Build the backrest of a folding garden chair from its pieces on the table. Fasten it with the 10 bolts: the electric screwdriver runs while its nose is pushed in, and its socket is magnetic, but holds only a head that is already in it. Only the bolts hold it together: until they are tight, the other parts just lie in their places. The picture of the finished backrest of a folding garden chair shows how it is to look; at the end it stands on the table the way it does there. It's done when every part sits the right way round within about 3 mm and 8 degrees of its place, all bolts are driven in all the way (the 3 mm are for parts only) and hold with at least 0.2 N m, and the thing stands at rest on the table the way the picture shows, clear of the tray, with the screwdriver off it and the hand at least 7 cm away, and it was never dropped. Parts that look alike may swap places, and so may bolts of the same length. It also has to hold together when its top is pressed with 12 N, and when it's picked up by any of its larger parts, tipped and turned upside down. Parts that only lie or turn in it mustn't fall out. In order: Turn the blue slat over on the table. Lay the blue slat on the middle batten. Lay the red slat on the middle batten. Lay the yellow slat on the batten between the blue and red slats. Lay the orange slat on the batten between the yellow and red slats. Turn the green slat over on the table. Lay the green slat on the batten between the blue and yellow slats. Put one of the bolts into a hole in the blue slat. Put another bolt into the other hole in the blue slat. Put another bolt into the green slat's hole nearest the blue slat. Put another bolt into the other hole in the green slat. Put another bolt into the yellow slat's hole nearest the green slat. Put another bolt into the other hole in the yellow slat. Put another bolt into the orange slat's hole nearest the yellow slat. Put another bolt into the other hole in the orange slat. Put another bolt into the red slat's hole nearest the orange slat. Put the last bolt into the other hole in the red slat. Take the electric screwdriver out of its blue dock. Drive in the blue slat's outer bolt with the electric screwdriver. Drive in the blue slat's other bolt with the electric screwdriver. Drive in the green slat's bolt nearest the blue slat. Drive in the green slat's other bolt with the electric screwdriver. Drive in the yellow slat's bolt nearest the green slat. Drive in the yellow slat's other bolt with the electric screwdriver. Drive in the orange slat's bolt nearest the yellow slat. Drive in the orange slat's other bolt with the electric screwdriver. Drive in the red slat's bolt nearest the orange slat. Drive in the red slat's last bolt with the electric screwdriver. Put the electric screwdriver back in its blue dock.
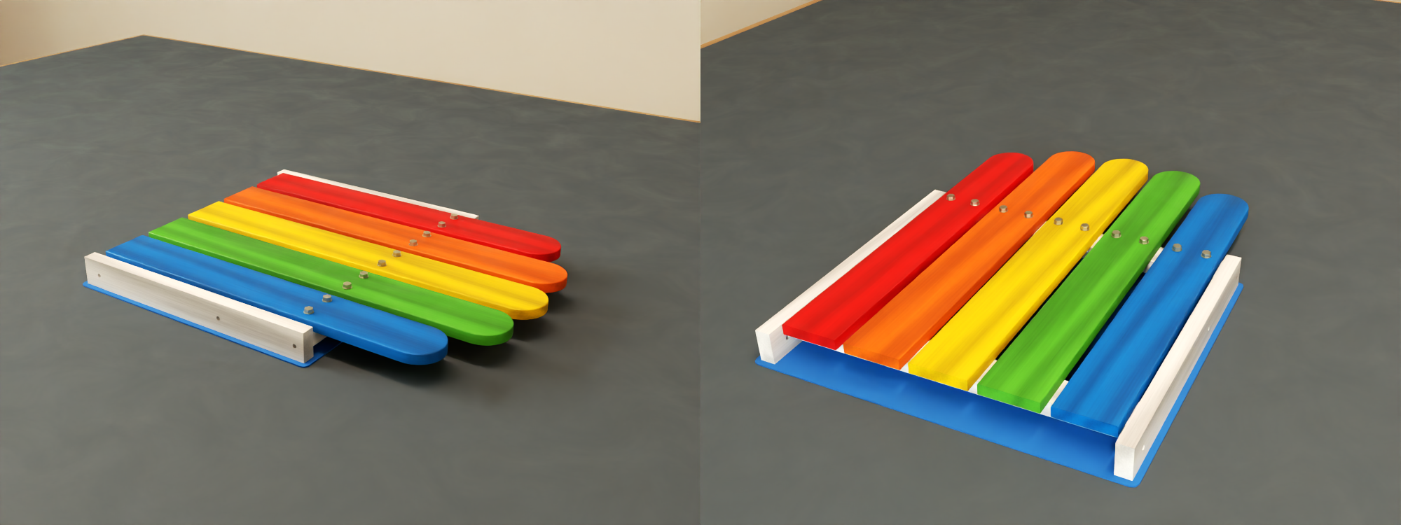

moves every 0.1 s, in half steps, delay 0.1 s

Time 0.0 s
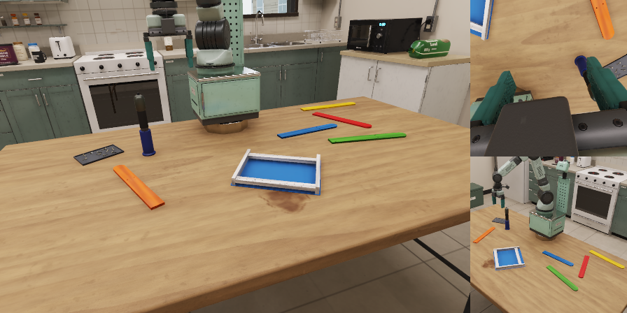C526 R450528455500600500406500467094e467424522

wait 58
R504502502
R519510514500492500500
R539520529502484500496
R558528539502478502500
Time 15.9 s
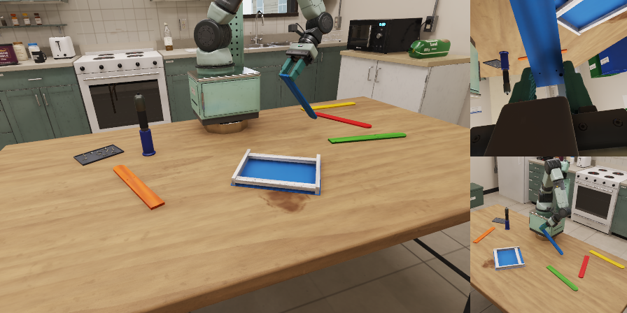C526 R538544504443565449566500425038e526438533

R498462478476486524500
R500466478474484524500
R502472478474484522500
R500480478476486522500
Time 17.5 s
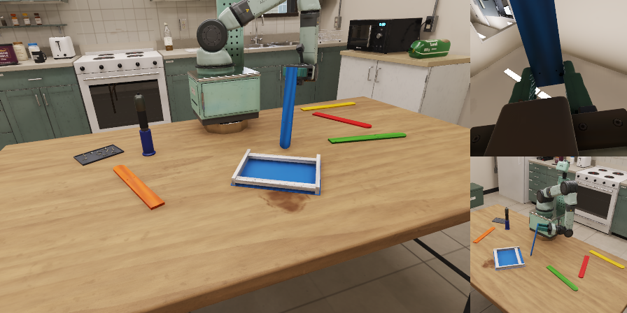C526 R543541500457483411590500456038e556471555

R536528571512500495500e499510558
R534530565521500490500e491494553
R530528562527500486500
R527526556531500483500
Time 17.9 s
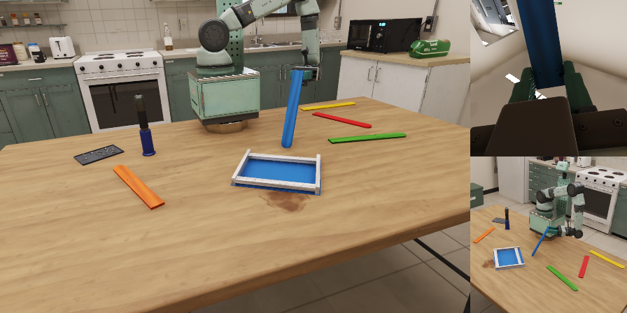C526 R551547515457495410590500457038e555471565

R527528552533500483500
R526530550535500485500
R524534550535500483500
R524536546535500483500
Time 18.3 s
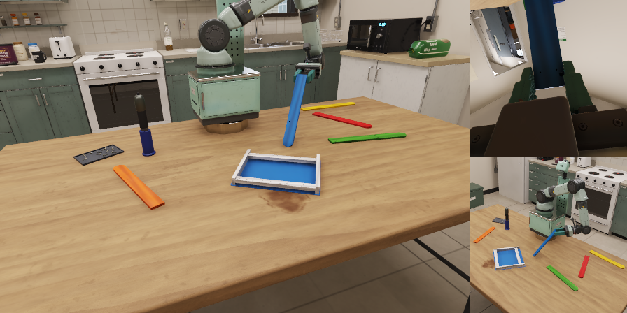C526 R557554527458522412590500457038e552466565

R520538540533500485500
R517542537533500483500
R517546537535500483500
R517546537535500483500
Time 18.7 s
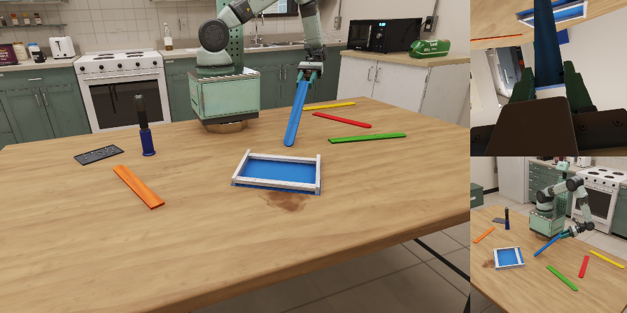C526 R561563536462548421590500457038e550463562

R517546535535500483500
R515548535535500483500
R513550531535500485500
R513554529535500485500
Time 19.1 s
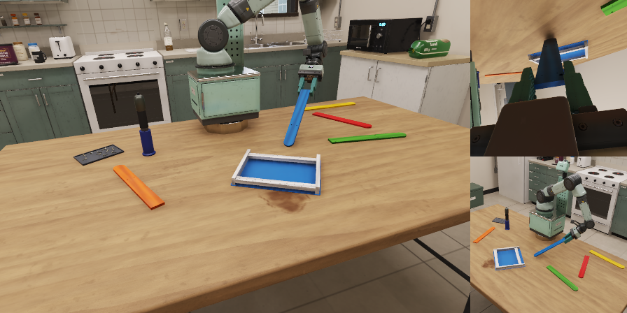C526 R565573544470571436590500457038e550461557

R514554525533500483500
R514556525535500483500
R512554525535500483500
R510554525535500483500
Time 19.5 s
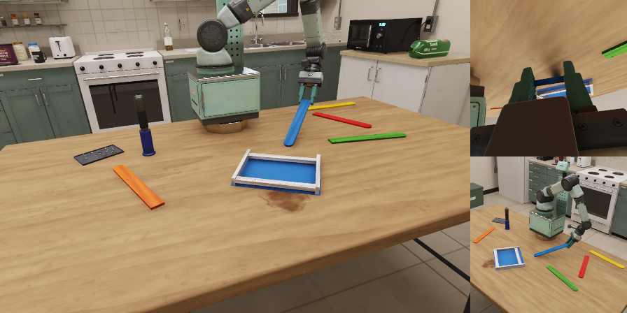C526 R568586550480588457590500457038e551462551

R510552523535500483500
R510548519535500483500
R507546513533500485500
R507544509531500485500
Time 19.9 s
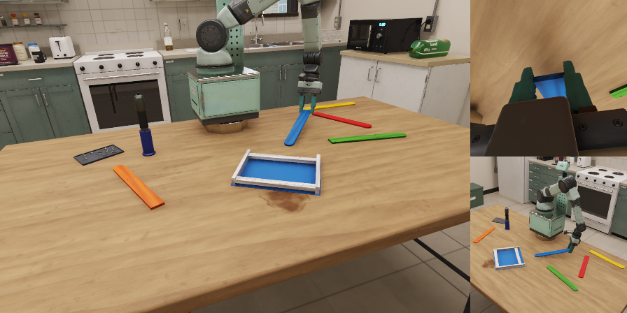C526 R570597555491598481590499456038e552465544

R507538505527500488500
R503532506519500490500
R500524504511500493500
R500514504508500497500
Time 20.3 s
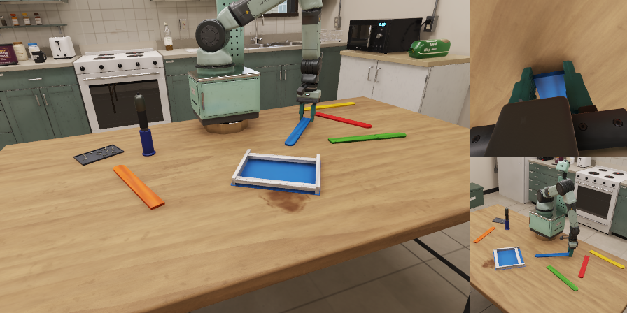C526 R571605556499600498590499456038e554468542

R498506502
hold
hold
R500500500
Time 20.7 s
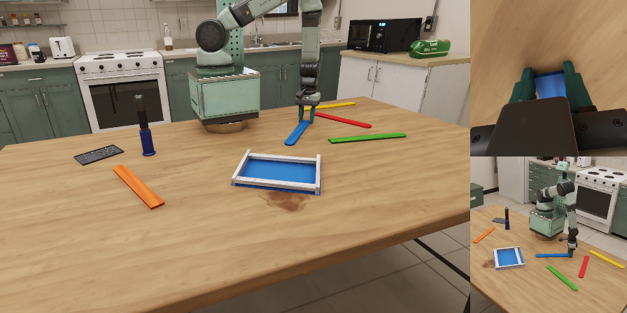C526 R571606556500600500590500456038e554469541

hold
hold
hold
R500500500500500500512
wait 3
R500498500
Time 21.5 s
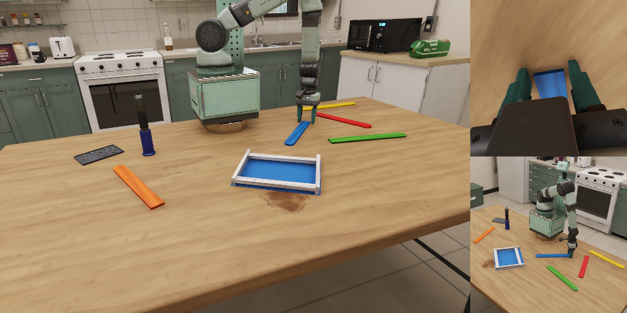C526 R571606556500600500590500456050e554469542

R498488496
R495474492498500500508
R488460481
R481456468496500500510
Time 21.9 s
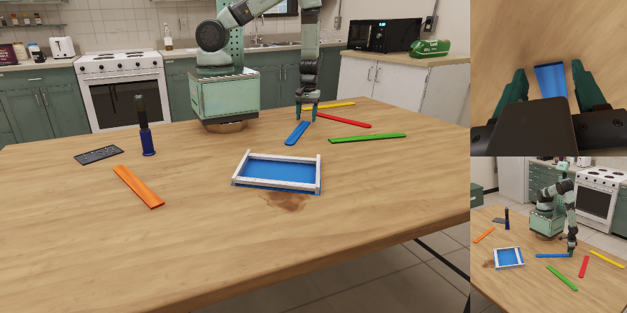C526 R569601554500600499590500457058e551464539

R474456450494500503500
R470460436492500505508
R465470427492500505500
R461478421490500505504
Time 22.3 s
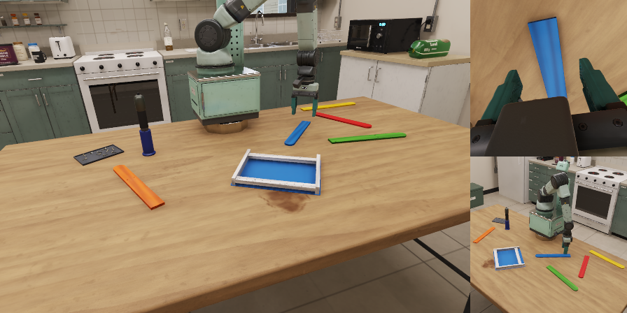C526 R563592541498600494590499457076e544456531

R461486421490500505500
R461490419490500505500
R461488421490500505500
R461484421490500505500
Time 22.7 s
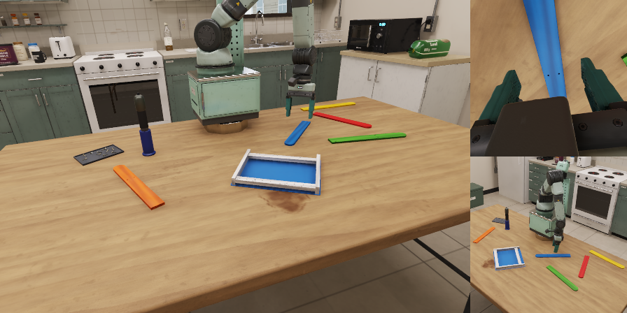C526 R553589521494599486590499457080e539452526

R468482431492500505500
R475484444492500505500
R482490459
R490494473
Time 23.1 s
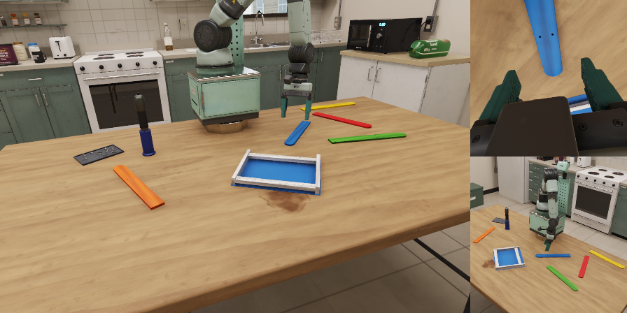C526 R548586510492598482590500457080e534449520

R495498486498500500500
hold
hold
hold
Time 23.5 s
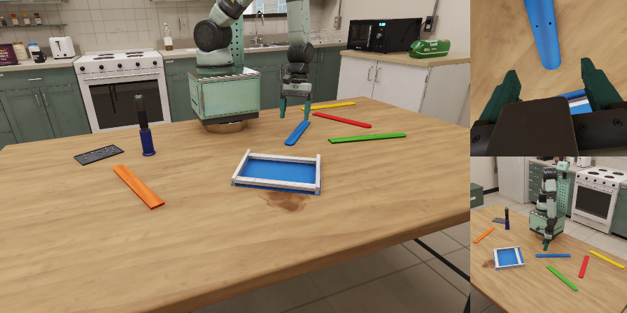C526 R548586509492598481590500457080e534449520

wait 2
R505508508504500500497
R510522519508500497500
R515538531511502493500
R517548537517502490500
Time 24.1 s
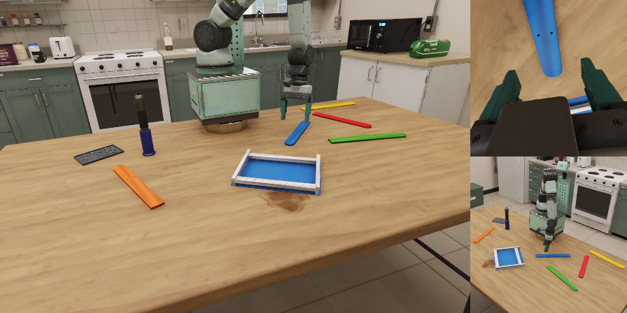C526 R550591513494599486590500456077e537452520

R517550537517500490497
R515548535515500493500
R513542531512500495497
R508532519508500495500
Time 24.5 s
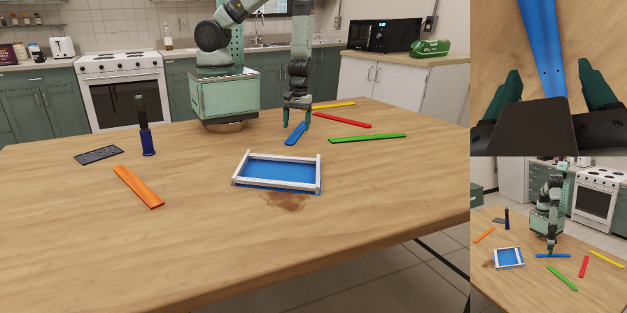C526 R553601520499600498590500456071e547461529

R505522508504500498497e528526550
R502516502
R502510500500500500497
R502506498
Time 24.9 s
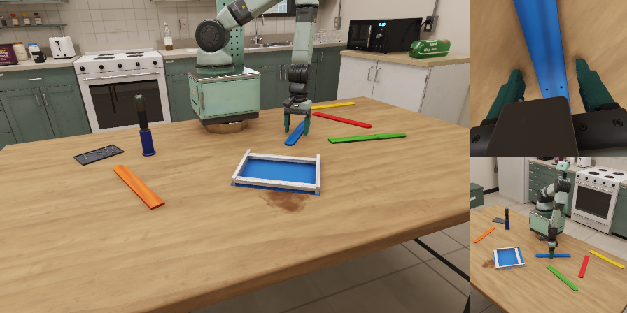C526 R554605521500600500590500456065e552466536

R500504498500500500497
hold
R500500500500500500497
hold
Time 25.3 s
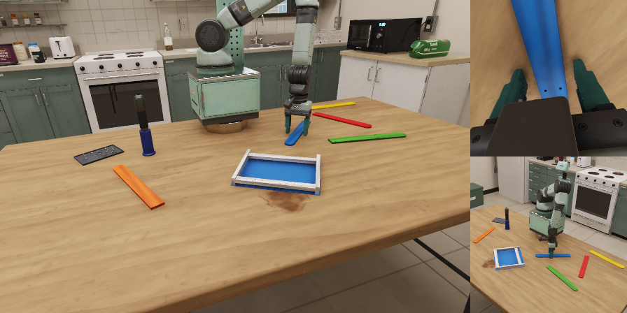C526 R554606521500600500590500456059e552466536

R500500502500500500497
hold
R500500500500500500460
R500500500500500500460
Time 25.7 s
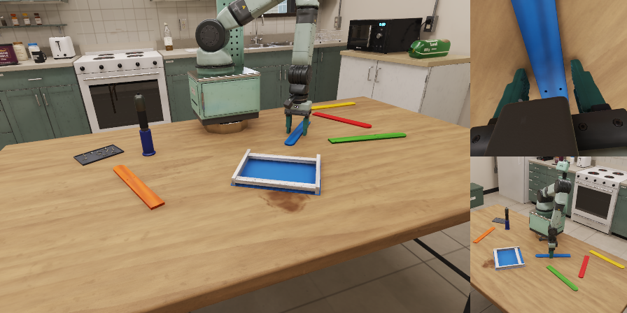C526 R554606521500600500590500456042e552466536

R500500500500500500460
R500500500500500500490
R500500500500500500490
R498492496500500500490
R497480492
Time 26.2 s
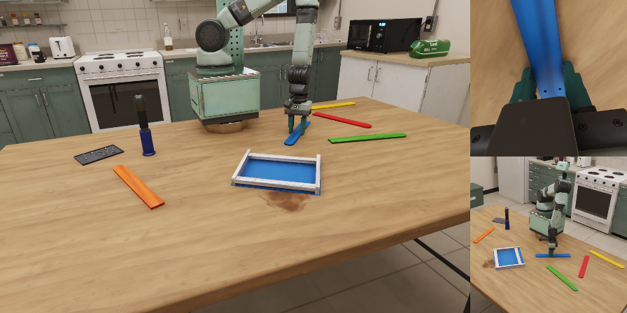C526 R553605521500600500590500456037e552466536

R492468483500498500500
R485458467e462458457
R477456450502498500500
R470462434500496500500
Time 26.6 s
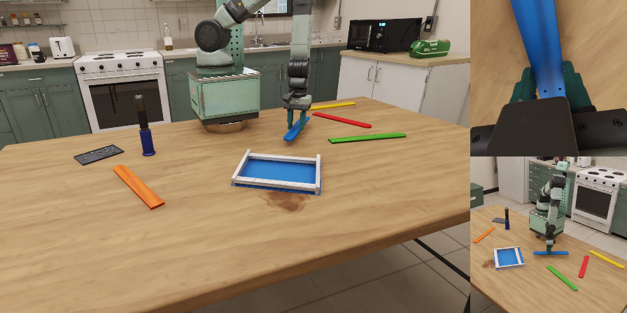C526 R550597514501600500590500457037e545458529

R465472423500494500500
R462482415500494500500
R460490409
R458498407500496500500
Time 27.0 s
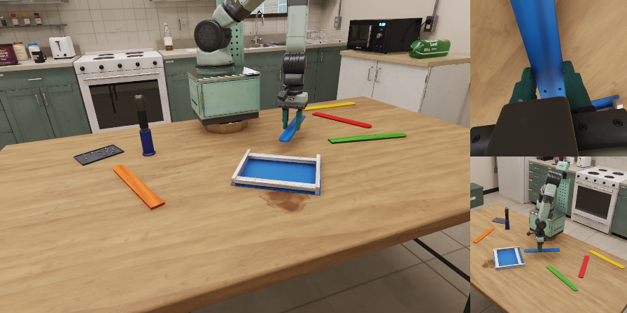C526 R541592493501600500592499461037e540456521

R455500404500494500500
R457498403498494500500
R460496405498494500500
R458494407500494500500
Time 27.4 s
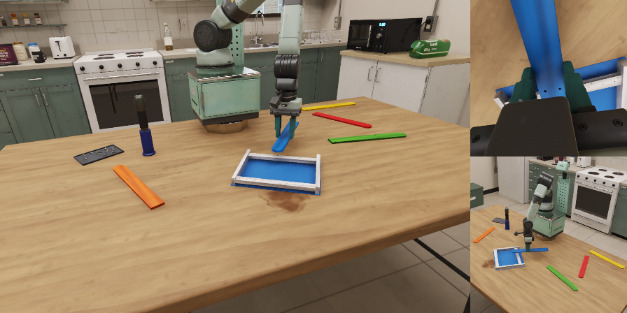C526 R533592474501600500594499465037e536459509

R456492408500496500500
R458492407498496500500
R458492405498494500500
R460490407500494500500
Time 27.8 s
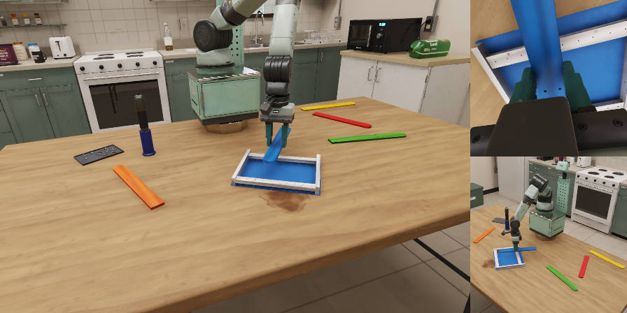C526 R523590453501600500595499469037e532463498

R460488407500496500500
R460488409498496500500
R462488415498496500500
R465488425500496500500
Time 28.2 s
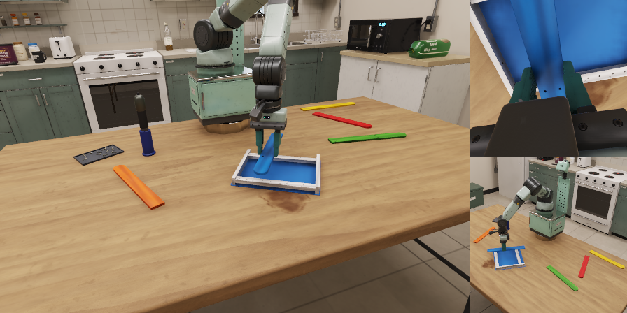C526 R514587434500600500596500472037e527469489

R475490444500496500500
R485494463
R492498481
hold
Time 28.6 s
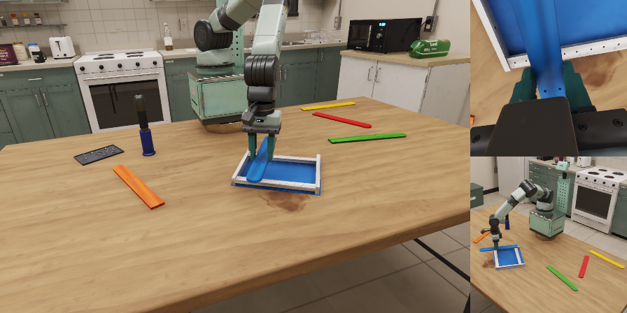C526 R511586425500600500597500474037e524473484

R500500500
hold
hold
hold
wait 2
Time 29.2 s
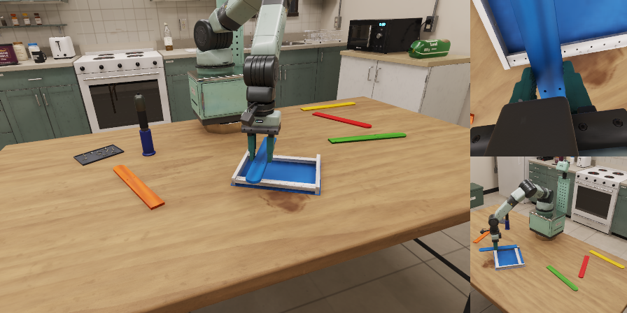C526 R511586425500600500597500474037e524472484

R498502500
R489510509
R479518518
R472524523
R468528527
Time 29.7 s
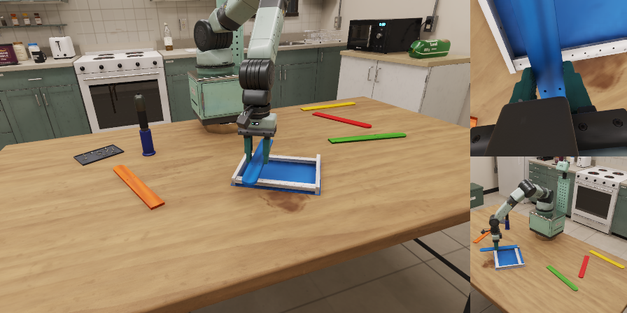C526 R505591429500600500597500474037e522472483

R468532527
R474530522
R481526518
R487522511
